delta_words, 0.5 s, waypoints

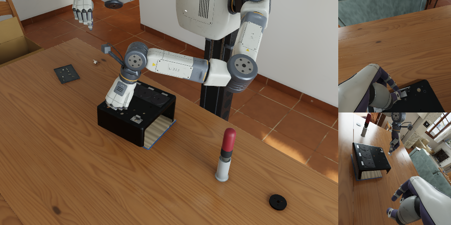R -333 539 1166, 1 100 -1, 12 -1 -99, 8, tips 15 31 125, 15 63 126, 7 44 75, -10 41 66, -21 39 59. L -187 653 789, -13 85 51, 49 -39 78, 0, tips 16 -41 123, 17 -53 124, 7 -45 63, -10 -43 56, -22 -41 51. Base. Camera 1611, 0 66 75, 100 0 0

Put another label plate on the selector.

R right 64 up 3 near 113 tipnear 11 cw 6 tipright 6 open 2t500499500i500501500m499500500r500500499l500500500 L right 17 up 45 away 33 tipaway 21 ccw 20 tipright 14t501492498i501507497m500500500r500500500l500500500
